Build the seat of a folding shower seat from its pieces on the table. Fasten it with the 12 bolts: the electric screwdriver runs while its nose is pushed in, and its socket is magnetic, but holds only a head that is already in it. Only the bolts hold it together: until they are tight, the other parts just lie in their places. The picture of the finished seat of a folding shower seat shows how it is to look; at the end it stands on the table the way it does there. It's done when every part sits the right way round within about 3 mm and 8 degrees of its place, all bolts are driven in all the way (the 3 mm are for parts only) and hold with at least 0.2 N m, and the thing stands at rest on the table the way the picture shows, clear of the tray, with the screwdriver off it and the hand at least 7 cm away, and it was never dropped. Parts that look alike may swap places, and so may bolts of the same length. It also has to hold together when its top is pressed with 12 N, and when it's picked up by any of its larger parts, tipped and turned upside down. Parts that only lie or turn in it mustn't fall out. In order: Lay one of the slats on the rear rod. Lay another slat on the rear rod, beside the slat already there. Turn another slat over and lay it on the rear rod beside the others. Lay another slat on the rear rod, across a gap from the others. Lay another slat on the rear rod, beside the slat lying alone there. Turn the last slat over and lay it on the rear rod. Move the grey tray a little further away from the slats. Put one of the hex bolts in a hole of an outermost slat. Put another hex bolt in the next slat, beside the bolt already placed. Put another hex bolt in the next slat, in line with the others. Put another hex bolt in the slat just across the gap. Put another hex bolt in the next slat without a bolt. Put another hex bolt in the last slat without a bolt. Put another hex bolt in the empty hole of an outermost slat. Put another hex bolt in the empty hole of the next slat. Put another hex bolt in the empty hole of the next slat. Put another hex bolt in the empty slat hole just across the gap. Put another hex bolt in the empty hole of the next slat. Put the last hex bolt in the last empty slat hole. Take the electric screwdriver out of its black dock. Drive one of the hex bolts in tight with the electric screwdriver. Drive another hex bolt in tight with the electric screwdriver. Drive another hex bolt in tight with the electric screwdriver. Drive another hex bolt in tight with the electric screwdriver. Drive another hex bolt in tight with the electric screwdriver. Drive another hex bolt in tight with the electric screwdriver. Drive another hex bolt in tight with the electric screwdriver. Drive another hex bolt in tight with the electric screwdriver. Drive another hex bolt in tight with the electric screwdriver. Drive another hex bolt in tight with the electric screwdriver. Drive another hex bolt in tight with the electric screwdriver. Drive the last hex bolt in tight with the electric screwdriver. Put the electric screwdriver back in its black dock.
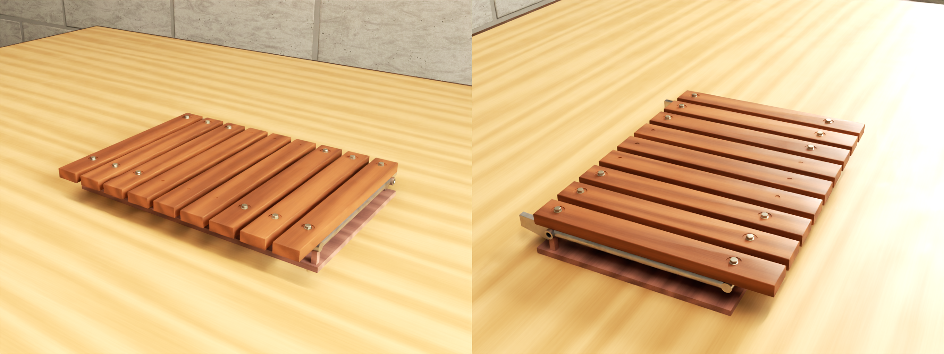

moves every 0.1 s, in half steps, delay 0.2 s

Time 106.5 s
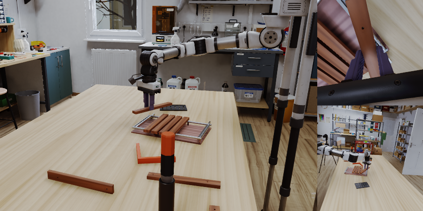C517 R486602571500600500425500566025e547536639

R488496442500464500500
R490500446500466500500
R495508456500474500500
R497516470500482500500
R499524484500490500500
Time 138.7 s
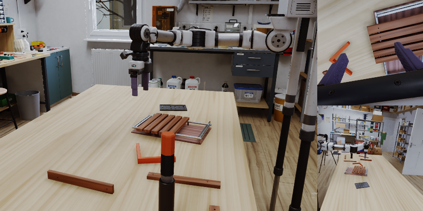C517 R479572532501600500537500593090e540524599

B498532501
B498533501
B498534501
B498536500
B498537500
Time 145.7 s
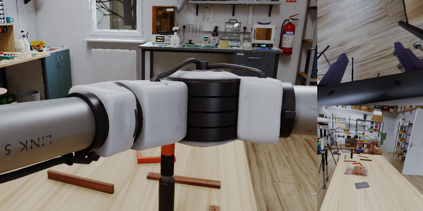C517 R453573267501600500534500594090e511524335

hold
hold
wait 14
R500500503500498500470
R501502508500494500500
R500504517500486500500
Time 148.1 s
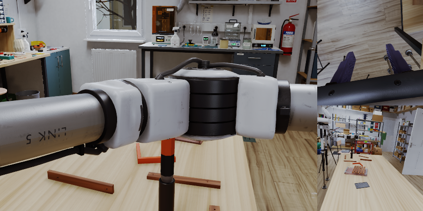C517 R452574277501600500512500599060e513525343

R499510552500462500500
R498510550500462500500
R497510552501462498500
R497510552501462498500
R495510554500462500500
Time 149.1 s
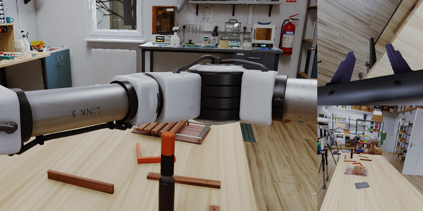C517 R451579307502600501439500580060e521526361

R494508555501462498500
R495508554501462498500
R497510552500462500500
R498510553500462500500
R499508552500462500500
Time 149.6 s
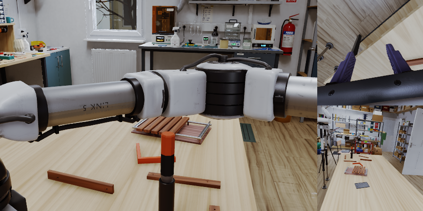C517 R450581320501600502417500556060e525526367

R498506553501462498500e516508522
R498506553501460498500
R499508552500460500500
R499508552502462501500
R501512553503462500500
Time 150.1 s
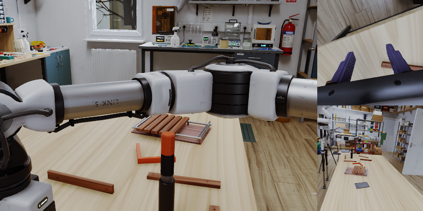C517 R449584335501600503402500519060e530527374

R498512553500462500500
R495510554500462500500
R498508553500462500500
R498506553502462501500
R497508552502462501500
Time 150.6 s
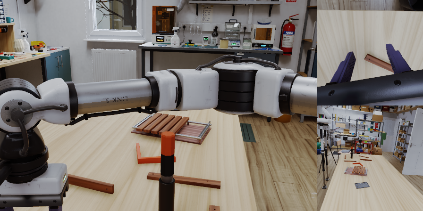C517 R449586348499600503401500487060e534528379

R497508552503462500500
R498510550501460498500
R497508552500462500500
R495508554500462500500
R497510555502462501500
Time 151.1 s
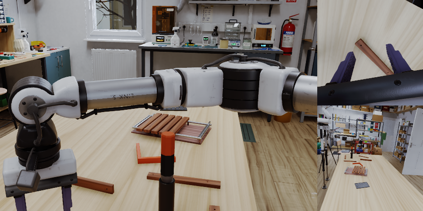C517 R448589364498600504414500449060e537528382

R497510552502462501500
R498510550502464501500
R497506542500470500500
R498504530500480500500
R498502516500488500500
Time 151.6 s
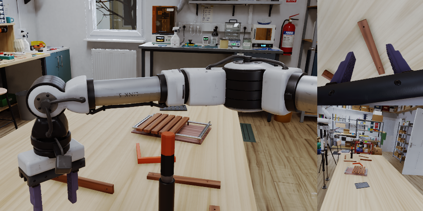C517 R447591377496600503434500425060e540528384

R500500507
hold
hold
hold
hold
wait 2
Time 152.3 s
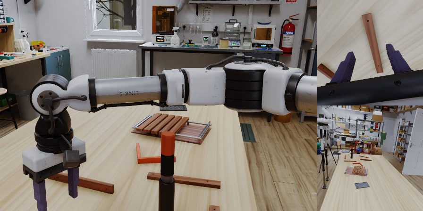C517 R447591378496600503437500423060e540528384

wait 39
R500500500500500500484
R500494500500502500500
R500484500498506499500
R498464499497516498500
R498442499496524495500
R498426499495530494500
R499418502492534494500
R498416503490536493500
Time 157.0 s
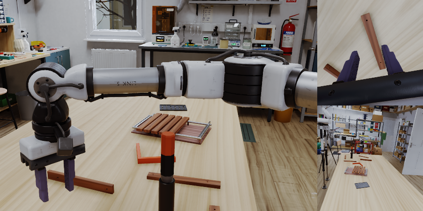C517 R447582378499600501427500432044e538523383

R496420502490536493500
R497438500490536493500
R498458499491536496500
R499478502491536496500
R497494500490536497500
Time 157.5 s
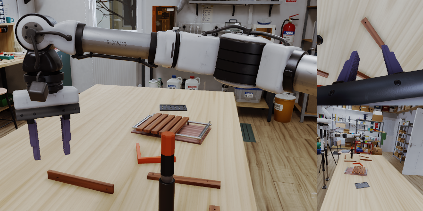C517 R446562379503600492408500460044e534514378

R497504500490536497500
R499510502490536497500
R499510502490536500500
R499508502490536500500
R499508502489536502500
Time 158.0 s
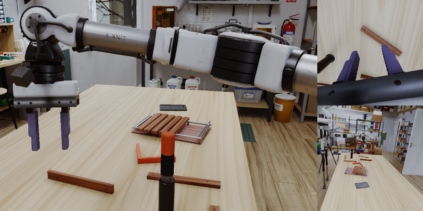C517 R446561379501598481400500497044e534516379

R499508502489536502500
R499508502489536502500
R499508502490536503500
R499508502489536505500
R496506502489536505500
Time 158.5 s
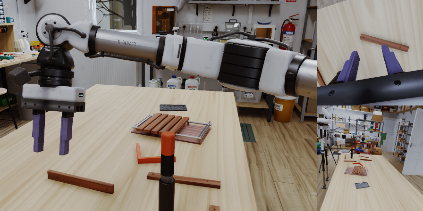C517 R445563379492596473404500527044e540520384

R496506502489536505500
R497508500491536506500
R499508502491536506500
R498506503492536507500
R499508502491536509500
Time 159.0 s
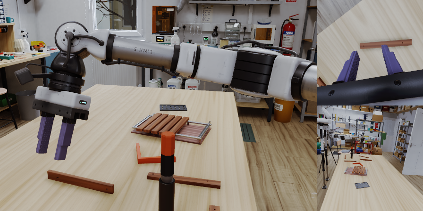C517 R445565380478593469419500558044e548524391

R498508499491536509500
R497508500492536507500
R497508500494536508500
R499508502495536511500e534520518
R499506502495536511500
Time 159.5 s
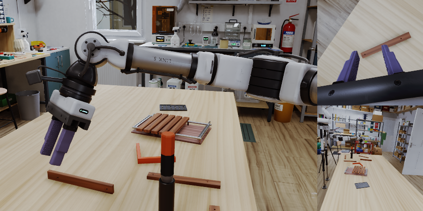C517 R444567380460588474446500584044e557528396

R499506502496536509500
R499508502496536509500
R499506502497536510500
R500508500497536510500
R497508500499538512500
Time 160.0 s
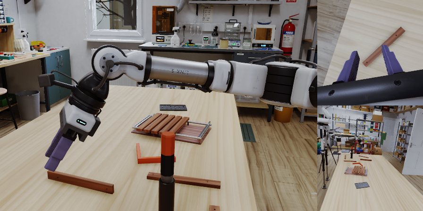C517 R444569380446583485474501596044e565531400

R497508500499538512500
R499510502499536512500
R499514502500536510500
R497526500502536511500
R496546499502536511500
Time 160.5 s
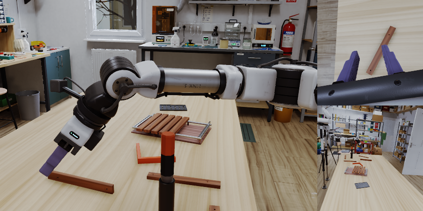C517 R443572381436577505508501600044e568533401

R496568499503536510500
R496588499503538510500
R497598500505538511500
R499602504506536509500
R499596504506532509500
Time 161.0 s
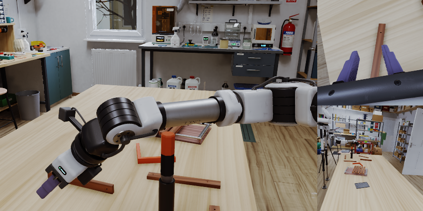C517 R442589380435570528541501591044e564547396

R501586498505528506500e476552468
R502570497504520505500e475520479
R503554500503512502500e479494492
R502538501502506501500e484486495
R500530500e488490499
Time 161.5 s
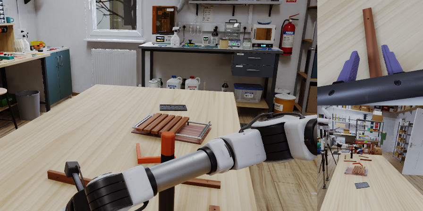C517 R442611381440565547562501578044e558557390

R499520502
R499516502
R500508500
hold
hold
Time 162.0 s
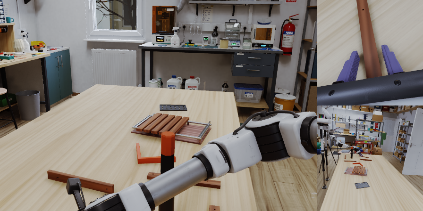C517 R442618381441565548563500577044e557557389

R500500500500500500460
R500500500500500500460
R500500500500500500460
hold
R500500500500500500470
hold
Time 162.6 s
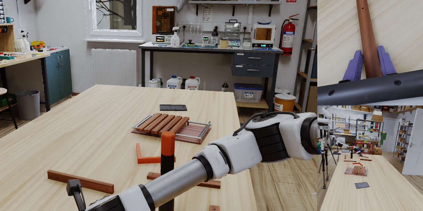C517 R442618381441565548563500577025e557557389

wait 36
R500498500
R499492502
R500482500498500499500
R508470496495502494500
R514462491491506489500
R516456482485510484500e486464505
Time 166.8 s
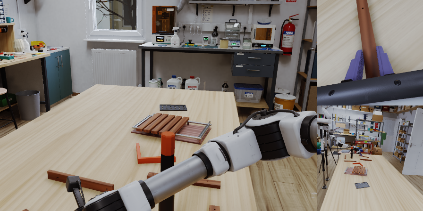C517 R443614381442567547564500577025e557555390

R519454474481510479500
R523456475479512475500
R525458476476512475500
R521456481473514476500
R519458484473514476500
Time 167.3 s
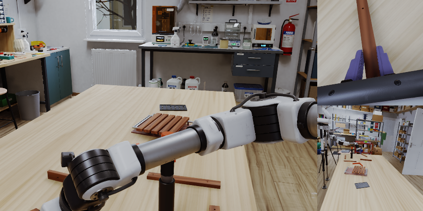C517 R449603375461584539571501570025e553546391

R518458486473514476500
R515460489473514476500
R516464492472512477500
R516466495471512479500
R516466499473514480500
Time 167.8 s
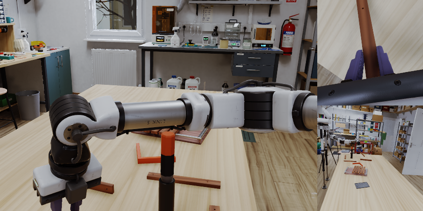C517 R454591371487598516580501560025e548541389

R515468503473514480500
R516470505470514480500
R517472507470514480500
R517476510470512483500
R518480513470512483500e494476501
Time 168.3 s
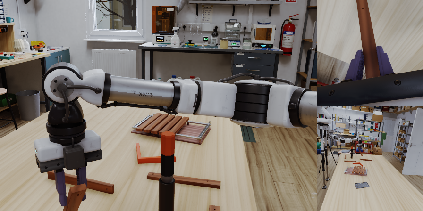C517 R458583372504600492587500550025e544538387

R520482517467514484500e499464504
R521482518469514485500
R523486519468514486500e500482503
R526494519468512486500
R525494523468512486500
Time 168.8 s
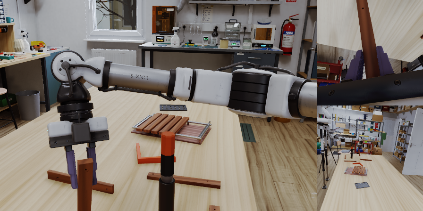C517 R463579376515591462592501539025e544532387

R523502519469512488500e498506499
R518506516477510491500
R511508513484506495500
R506508505490502497500
R504510501497502498500
